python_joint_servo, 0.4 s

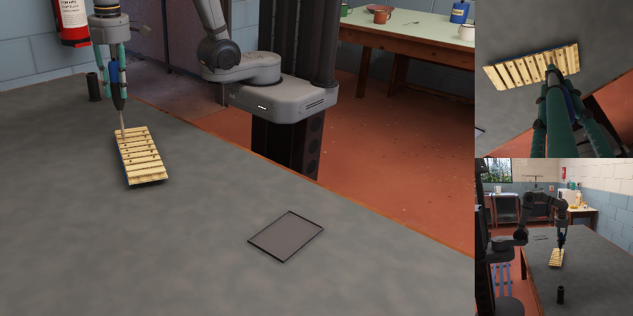R joints 9 7 8 102 -24 83 -46, 510 -110 182, 0 0 -100, 9 -100 0, 34. Torso joints 626. Base. Camera 1081 915 612, -62 -61 -49, -71 71 1
arm.servo_j([0.158, 0.129, 0.139, 1.772, -0.413, 1.456, -0.799])
arm.gripper.move(0.034)
torso.move(0.626)
base.move(0.000, 0.000, 0.000)

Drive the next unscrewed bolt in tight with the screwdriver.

arm.servo_j([0.156, 0.132, 0.138, 1.757, -0.421, 1.476, -0.807])
arm.gripper.move(0.020)
torso.move(0.617)
